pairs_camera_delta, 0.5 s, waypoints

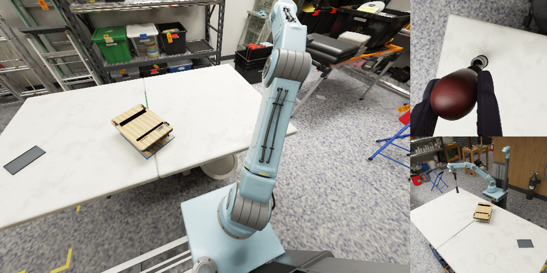R 364 -304 610, 37 82 44, -71 55 -44, 34. Base. Camera 638, 0 -62 -78

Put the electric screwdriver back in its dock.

position x=+12 y=+6 z=+12 rotation rx=+0.0 ry=-0.6 rz=-0.8 grip=-8 | base forward=+0 left=+0 turn_left=+0.0
